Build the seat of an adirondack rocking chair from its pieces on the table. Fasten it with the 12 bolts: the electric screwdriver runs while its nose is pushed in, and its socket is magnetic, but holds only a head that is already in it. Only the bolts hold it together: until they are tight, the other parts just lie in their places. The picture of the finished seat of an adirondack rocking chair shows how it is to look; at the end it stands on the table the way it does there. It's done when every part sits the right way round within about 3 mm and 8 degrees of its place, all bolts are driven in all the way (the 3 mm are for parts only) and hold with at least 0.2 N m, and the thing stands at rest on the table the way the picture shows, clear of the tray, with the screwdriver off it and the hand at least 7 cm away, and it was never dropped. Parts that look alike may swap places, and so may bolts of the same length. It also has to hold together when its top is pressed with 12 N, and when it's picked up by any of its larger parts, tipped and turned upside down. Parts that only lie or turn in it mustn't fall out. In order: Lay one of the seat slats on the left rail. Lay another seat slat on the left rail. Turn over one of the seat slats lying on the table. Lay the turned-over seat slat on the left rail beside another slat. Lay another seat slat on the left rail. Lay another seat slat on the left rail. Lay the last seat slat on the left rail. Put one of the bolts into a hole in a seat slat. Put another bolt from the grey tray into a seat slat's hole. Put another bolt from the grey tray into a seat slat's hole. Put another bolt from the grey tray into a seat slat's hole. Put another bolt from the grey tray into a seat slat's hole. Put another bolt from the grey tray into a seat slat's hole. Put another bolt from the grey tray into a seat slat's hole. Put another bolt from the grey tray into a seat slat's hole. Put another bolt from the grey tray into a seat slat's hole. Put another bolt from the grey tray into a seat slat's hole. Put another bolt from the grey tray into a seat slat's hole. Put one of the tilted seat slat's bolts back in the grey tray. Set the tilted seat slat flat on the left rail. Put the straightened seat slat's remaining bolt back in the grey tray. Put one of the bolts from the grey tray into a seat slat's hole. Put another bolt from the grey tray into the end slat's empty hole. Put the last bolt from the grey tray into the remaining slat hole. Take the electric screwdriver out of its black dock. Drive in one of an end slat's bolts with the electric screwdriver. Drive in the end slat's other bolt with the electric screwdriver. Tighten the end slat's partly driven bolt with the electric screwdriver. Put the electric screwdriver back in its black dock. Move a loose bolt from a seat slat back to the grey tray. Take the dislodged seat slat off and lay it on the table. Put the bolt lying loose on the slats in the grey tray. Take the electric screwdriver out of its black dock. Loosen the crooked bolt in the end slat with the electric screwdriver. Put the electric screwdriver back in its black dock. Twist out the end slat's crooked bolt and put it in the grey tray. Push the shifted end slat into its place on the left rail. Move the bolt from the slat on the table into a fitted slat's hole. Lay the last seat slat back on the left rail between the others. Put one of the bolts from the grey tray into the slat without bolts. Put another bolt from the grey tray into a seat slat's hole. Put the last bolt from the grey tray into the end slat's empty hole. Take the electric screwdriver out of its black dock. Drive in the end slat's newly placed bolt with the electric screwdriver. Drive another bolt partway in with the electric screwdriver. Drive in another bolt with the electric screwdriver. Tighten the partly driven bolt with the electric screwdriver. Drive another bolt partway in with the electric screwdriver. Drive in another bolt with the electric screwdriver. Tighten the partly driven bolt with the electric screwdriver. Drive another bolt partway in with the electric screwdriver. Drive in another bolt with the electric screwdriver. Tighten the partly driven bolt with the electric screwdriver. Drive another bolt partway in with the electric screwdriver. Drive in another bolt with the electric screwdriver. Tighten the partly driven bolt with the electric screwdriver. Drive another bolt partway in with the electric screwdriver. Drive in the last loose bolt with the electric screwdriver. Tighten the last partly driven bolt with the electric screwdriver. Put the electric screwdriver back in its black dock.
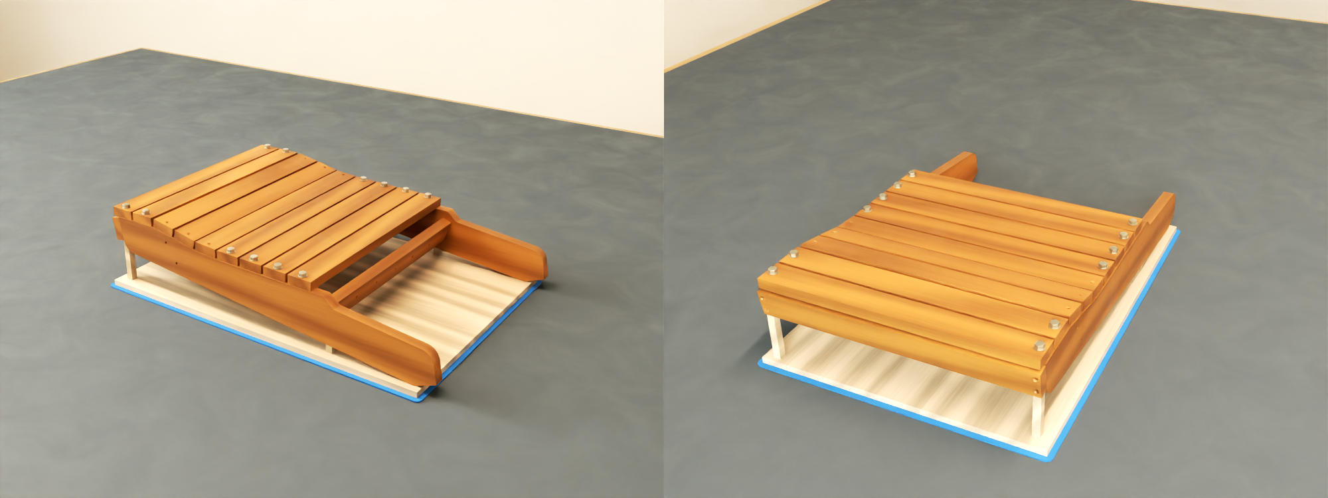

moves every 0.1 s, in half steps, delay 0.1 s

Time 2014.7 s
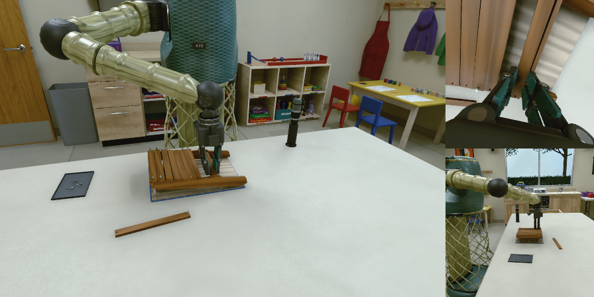C526 R492610447502600501596498528020e378518475

hold
hold
hold
hold
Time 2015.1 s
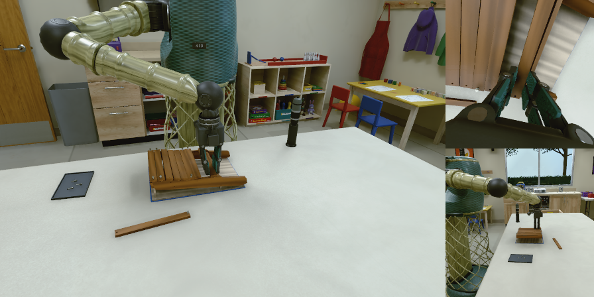C526 R492610447503600501596497528020e378518476

hold
hold
hold
hold
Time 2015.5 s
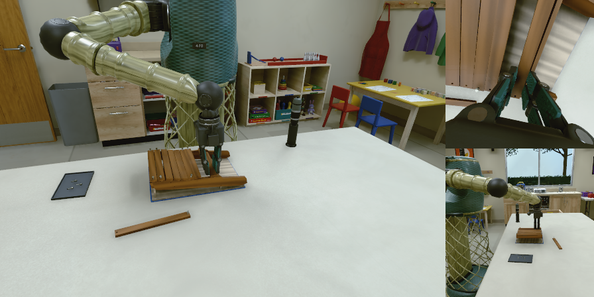C526 R492610447503600501596497528020e378518476

hold
hold
hold
hold
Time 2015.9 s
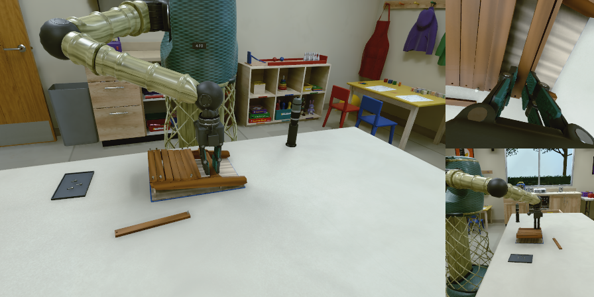C526 R492610447503600501596497528020e378518476

hold
hold
hold
hold
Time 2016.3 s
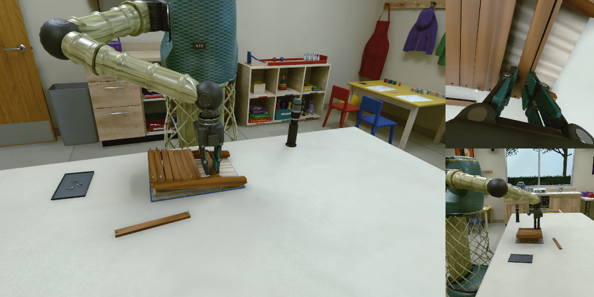C526 R492610447503600501596497528020e378518476

hold
hold
hold
hold
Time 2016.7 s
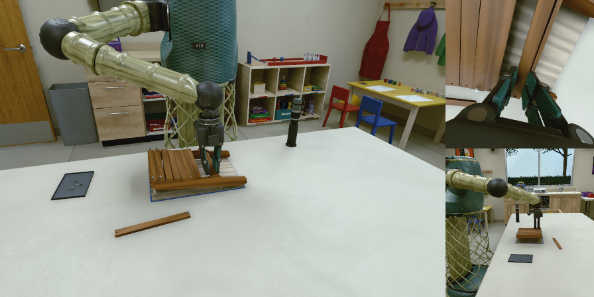C526 R492610447503600501596497528020e378518476

hold
hold
hold
hold
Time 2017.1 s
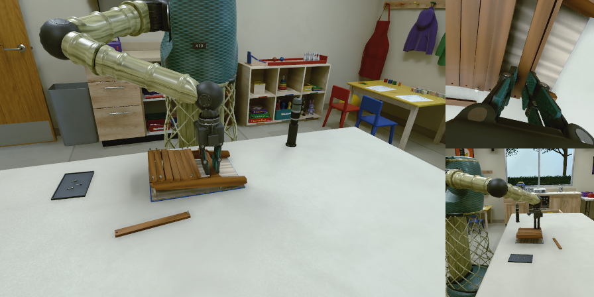C526 R492610447503600501596497528020e378518476

hold
hold
hold
hold
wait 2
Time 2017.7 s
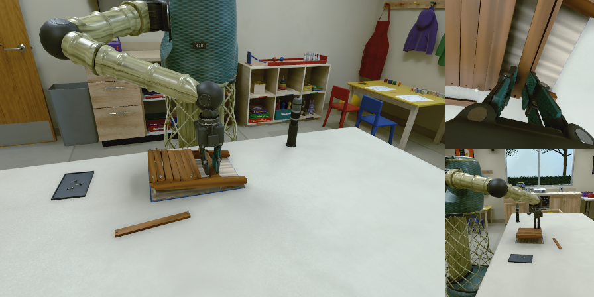C526 R492610447503600501596497528020e378518476

hold
hold
hold
hold
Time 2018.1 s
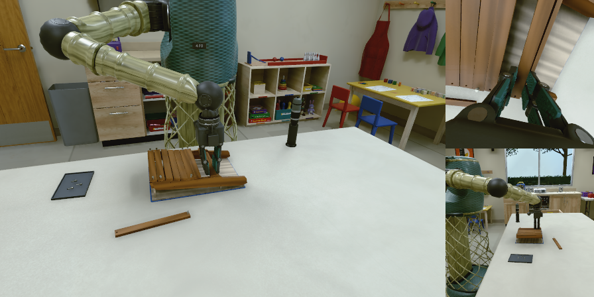C526 R492610447503600501596497528020e378518476

hold
hold
hold
hold
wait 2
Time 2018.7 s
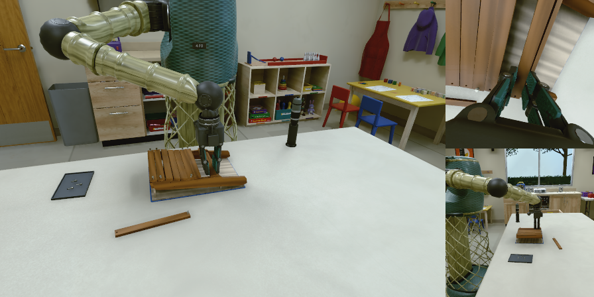C526 R492610447503600501596497528020e378518476

hold
hold
hold
hold
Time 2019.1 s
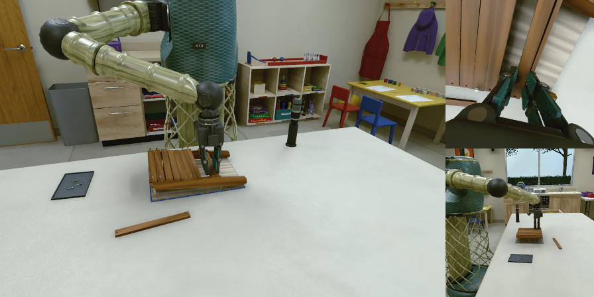C526 R492610447503600501596497528020e378518476

hold
hold
hold
R490504499
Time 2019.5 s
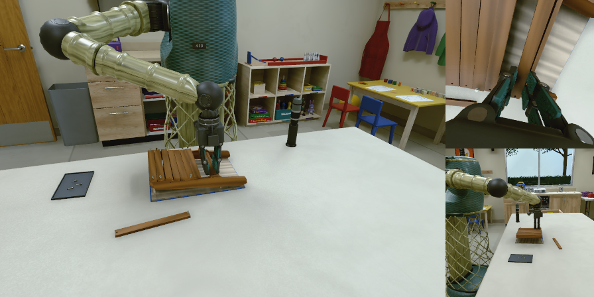C526 R492610447503600501596497527020e378518476

hold
R490506497
hold
R488506497
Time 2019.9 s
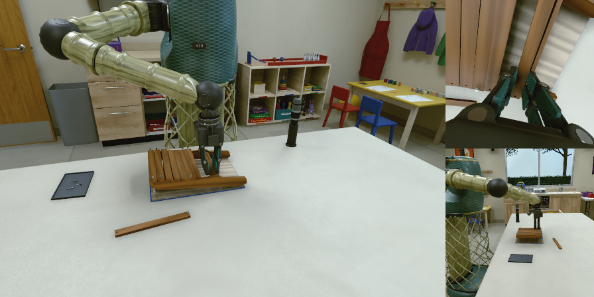C526 R492610447503600501596497527020e378518476

R488508497
hold
hold
hold
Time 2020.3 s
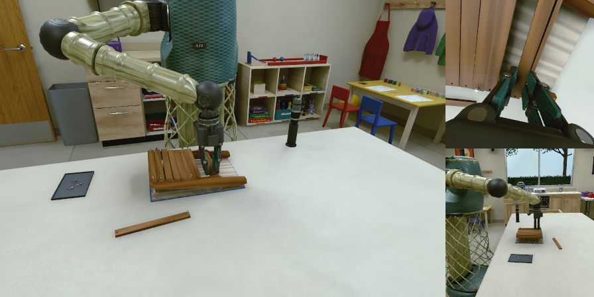C526 R491610447503600501596497527020e378518476

hold
hold
hold
hold
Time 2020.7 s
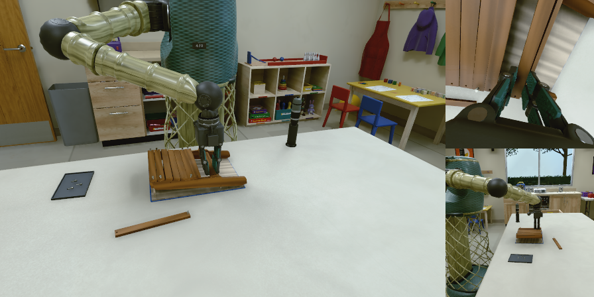C526 R491610447503600501596497527020e378518476

hold
hold
hold
hold
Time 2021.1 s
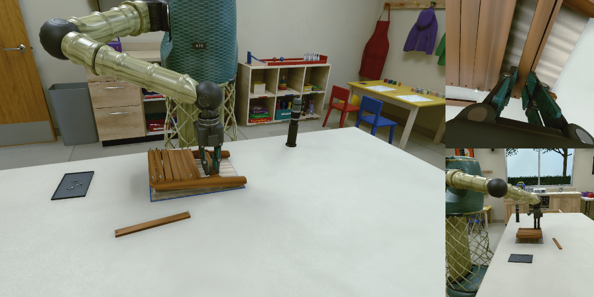C526 R491610447503600501596497527021e378518476

hold
hold
hold
hold
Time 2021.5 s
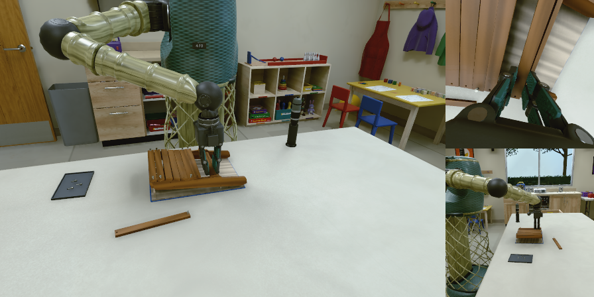C526 R491610447503600501596497527020e378518476

hold
hold
hold
hold
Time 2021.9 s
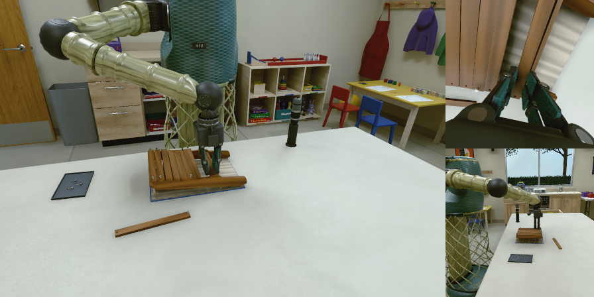C526 R491610447503600501596497527020e378518476

hold
hold
hold
hold
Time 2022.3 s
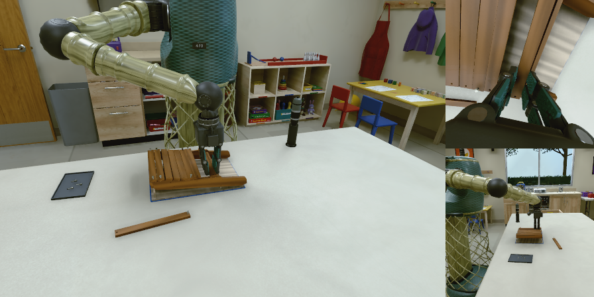C526 R491610447503600501596497527020e378518476

hold
hold
hold
hold
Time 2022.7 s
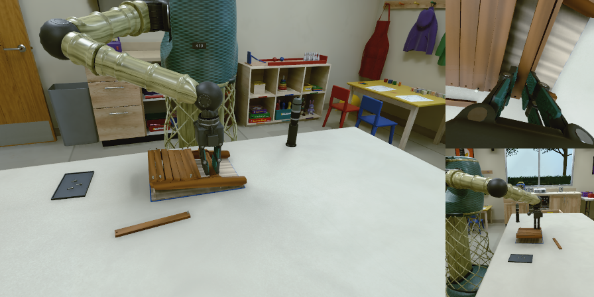C526 R491610447503600501596497527020e378518476

hold
hold
hold
hold
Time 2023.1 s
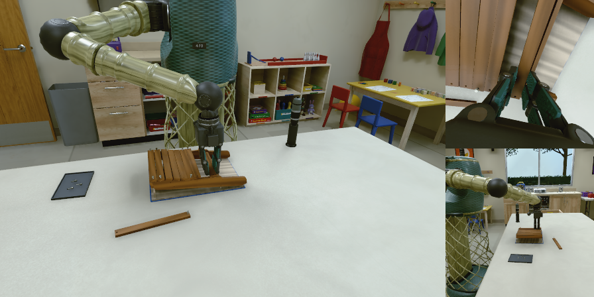C526 R491610447503600501596497527020e378518476

hold
hold
hold
hold
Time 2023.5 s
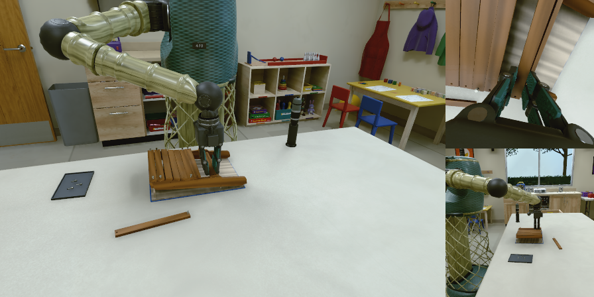C526 R491610447503600501596497527020e378518476

hold
hold
hold
hold
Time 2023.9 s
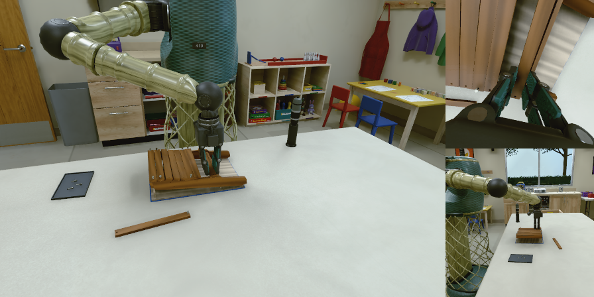C526 R491610447503600501596497527020e378518476

hold
hold
hold
hold
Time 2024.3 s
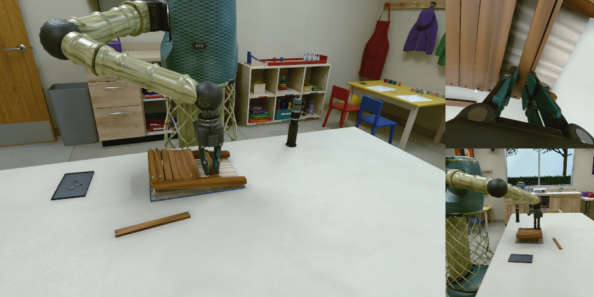C526 R491610447503600501596497527020e378518476

hold
hold
hold
hold
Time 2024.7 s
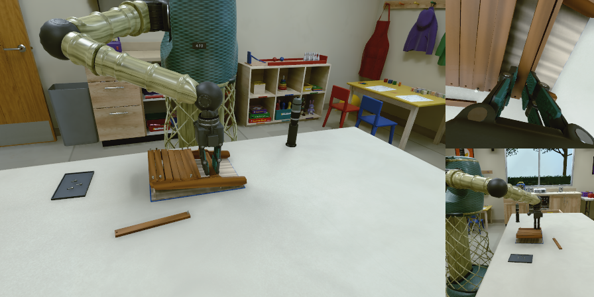C526 R491610447503600501596497527020e378519476

hold
R490504499
R494502498
R496500500
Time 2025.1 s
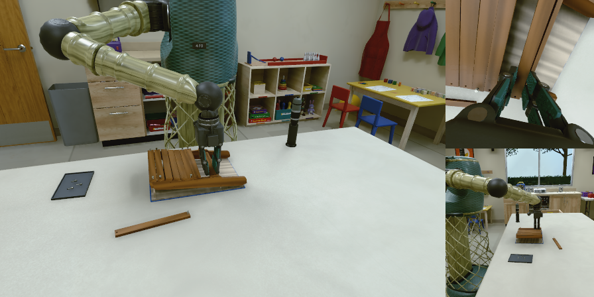C526 R491610447503600501596497527021e378518476

R498498500500500504500
R500498500
R500498500500498502514
hold
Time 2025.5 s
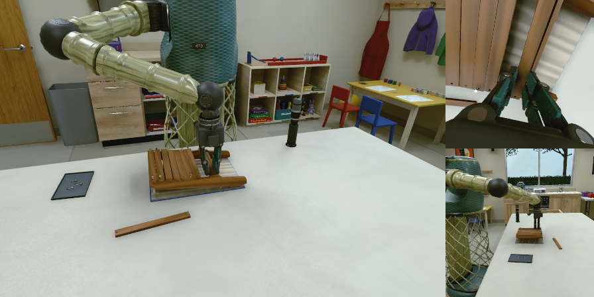C526 R491610447502600500596498527020e379518475

R500496502
R502498502
hold
hold
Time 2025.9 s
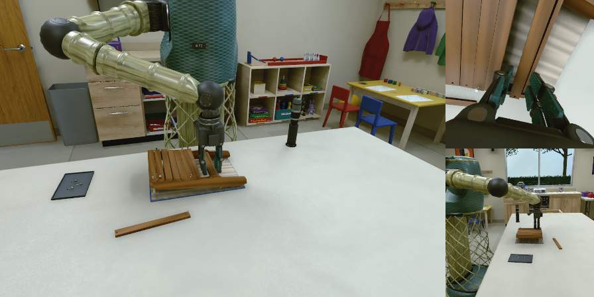C526 R491610447501600501596498528034e379518475

hold
R500500500
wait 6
R500498500
R500494500
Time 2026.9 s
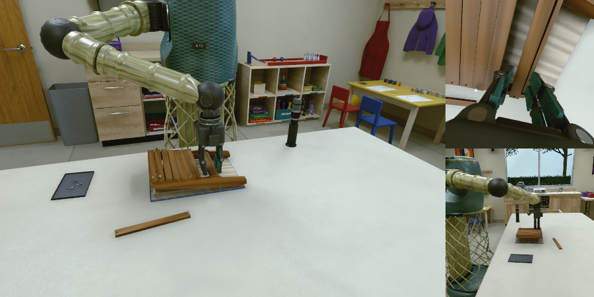C526 R492610447501600501596499528034e379518475

R500490500
R500486500
R502482500
R502478500
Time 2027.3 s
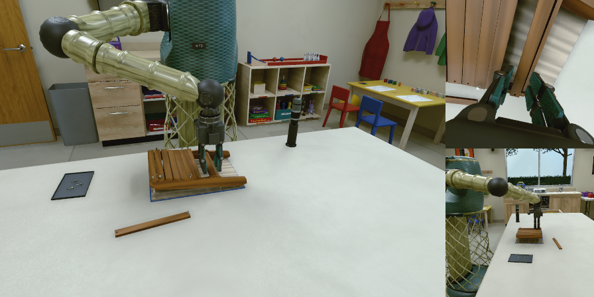C526 R491608447501600501596499528034e379517475

R500478502
R500482502
R502490500
hold
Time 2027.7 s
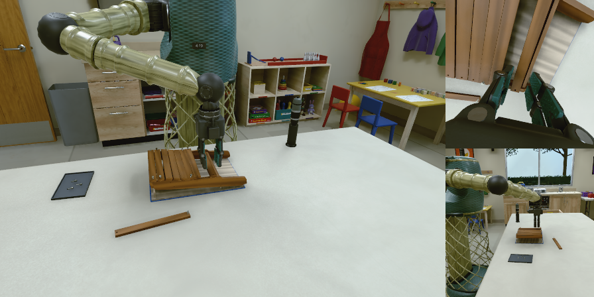C526 R492604447501600500596499528034e378514475

hold
hold
hold
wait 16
R500494500
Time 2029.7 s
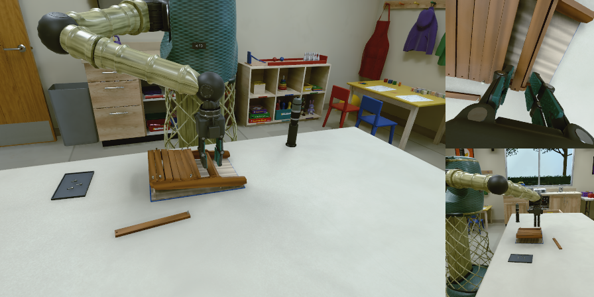C526 R492603447501600501596499528034e378514475

R502482498500494500500
R504474496500482500500e500492500
R506478496500460500500
R506488494498442500500
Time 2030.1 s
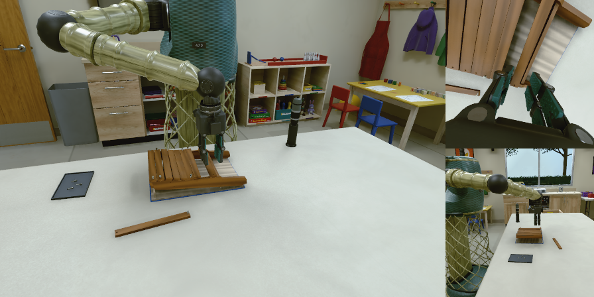C526 R492599446501600501593498538034e378513475

R507494492498434500500
R507494492500432500500e508496498
R507496492500432498500
R507498492500432498466
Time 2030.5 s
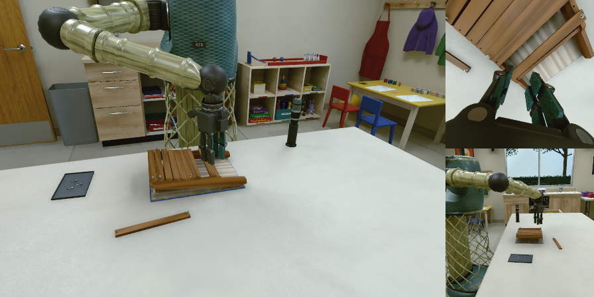C526 R494598444501600501563499577034e380511474

R507498492498432500500
R509500491498430500500e510500497
R509500491500430498500
R507502492500432498500
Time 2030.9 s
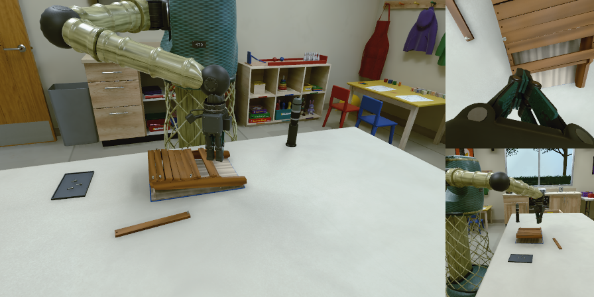C526 R495598443502600500523499597000e382510474

R507502490498432500500
R509502491498430500500
R510502493498430498500e508504498
R508502494498432498500
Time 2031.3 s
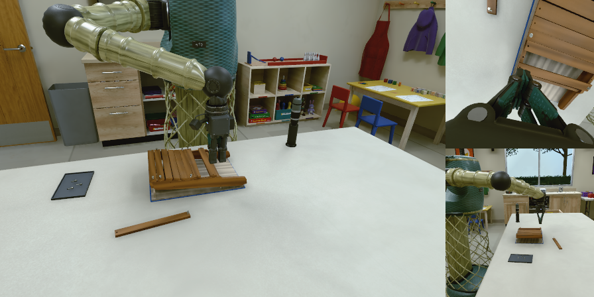C526 R497598440502600501471500596000e385509473

R505504492500432498500
R507502490498432500500
R508506494498430500500e510504497
R508506496498430498500
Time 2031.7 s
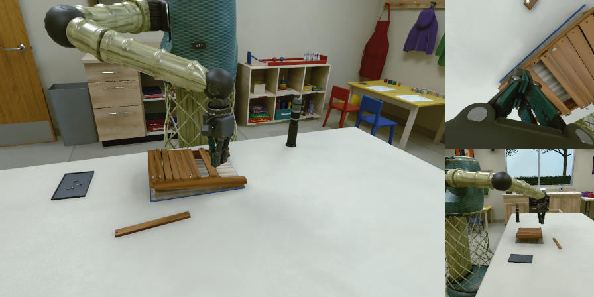C526 R499599438502600501423501564000e386509472

R506508496498432498500
R506506494498432500500
R506510496498430500500
R506512496498432498500
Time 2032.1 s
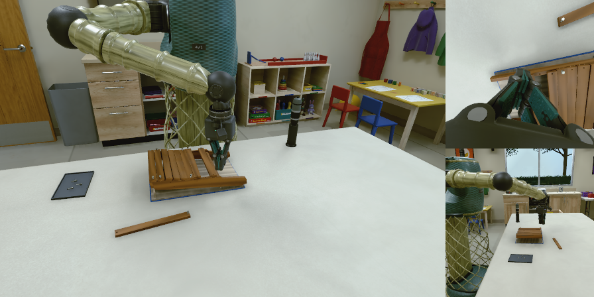C526 R500601437502600501402502518000e388510472

R504514496498436498500e502512502
R502516498498448500500
R502524498498470500500
R502530500500490500500
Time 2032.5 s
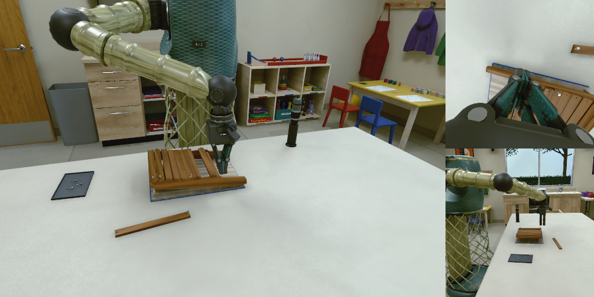C526 R501604436503600501403503475000e389511472

hold
R500502500
hold
hold
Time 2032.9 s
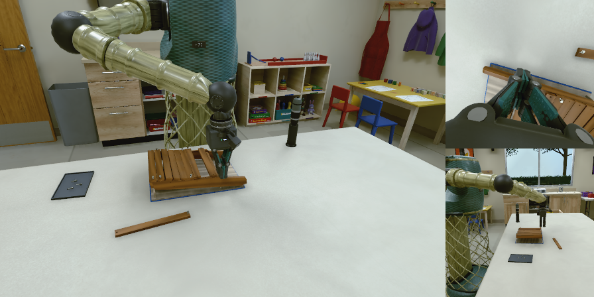C526 R501607436503600501404503473000e390513472

hold
hold
hold
hold
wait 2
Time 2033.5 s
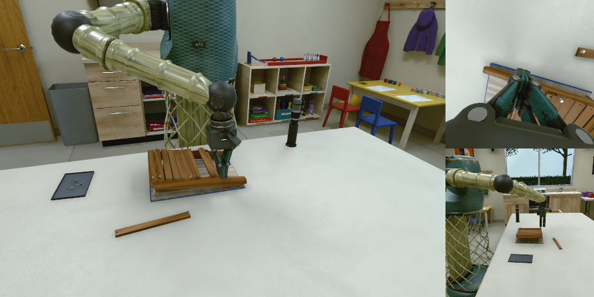C526 R501607436503600501404503474000e390513472

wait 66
R500504502
R500508502
R502508500
R502508500
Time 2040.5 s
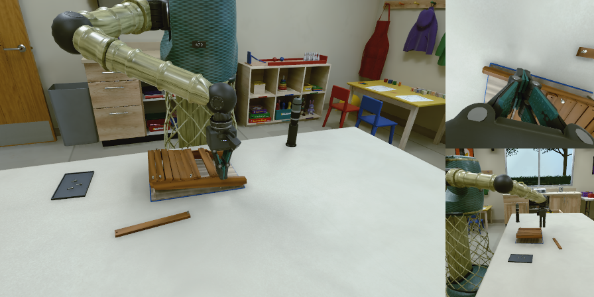C526 R501608436503600501404503474000e390513472

R500508500
R500508500
R500506500
R500506502
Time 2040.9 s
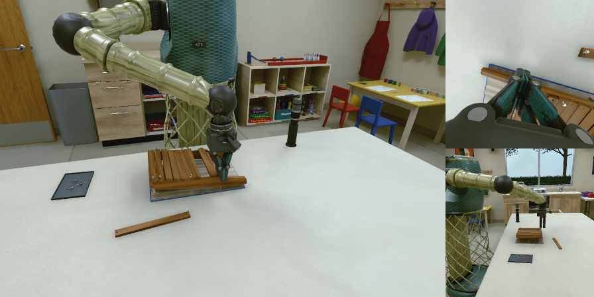C526 R501610436503600501404503474000e391514472

R500504500
R500504500
R500500500
hold
